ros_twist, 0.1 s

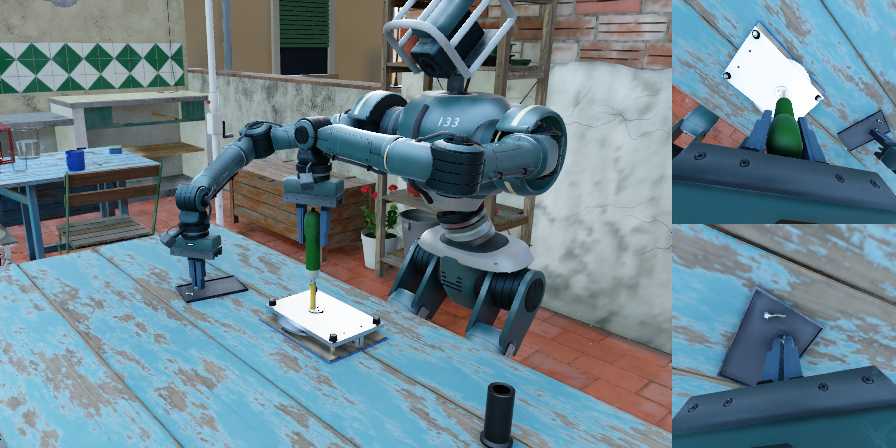R 512 -337 16, 0 0 -100, 54 -84 0, 3. L 414 -25 190, 2 1 -100, 49 -87 0, 34. Base. Camera 1112 856 567, -62 -72 -30, -76 65 1

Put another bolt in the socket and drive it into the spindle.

right_twist: {linear: {x: 0.000, y: 0.000, z: 0.000}, angular: {x: 0.00, y: 0.00, z: 0.00}}
right_gripper: {position: 0.000}
left_twist: {linear: {x: 0.000, y: 0.000, z: 0.000}, angular: {x: 0.00, y: 0.00, z: 0.00}}
left_gripper: {position: 0.000}
cmd_vel: {linear: {x: 0.000, y: 0.000}, angular: {z: 0.00}}
